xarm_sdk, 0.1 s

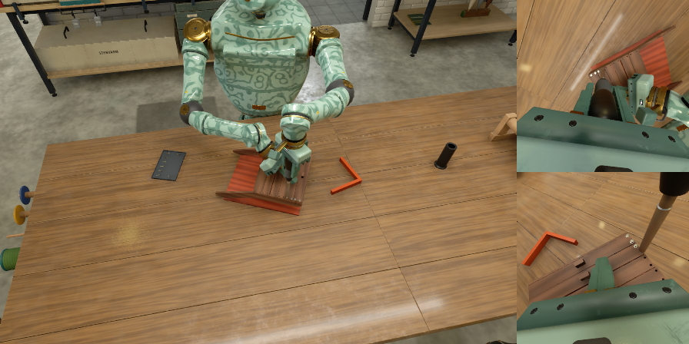R 578 162 92, 34 69 -64, 90 -44 0, 0. L 648 145 227, 0 0 -100, -76 -65 1, 34. Base. Camera 1370 120 1068, -64 -6 -77, -10 99 0
right.set_servo_cartesian([577.8, 162.0, 91.6, 179.9, -50.3, 63.7])
right.set_gripper_position(0)
left.set_servo_cartesian([648.1, 145.3, 227.1, 179.7, 0.0, -49.6])
left.set_gripper_position(263)
base.move(0.0, 0.0, 0.0)

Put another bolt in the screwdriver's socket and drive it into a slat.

right.set_servo_cartesian([577.8, 161.9, 91.5, 179.9, -50.3, 63.7])
right.set_gripper_position(32)
left.set_servo_cartesian([649.9, 145.0, 227.5, 179.5, 0.0, -49.6])
left.set_gripper_position(0)
base.move(0.0, -0.1, 0.0)
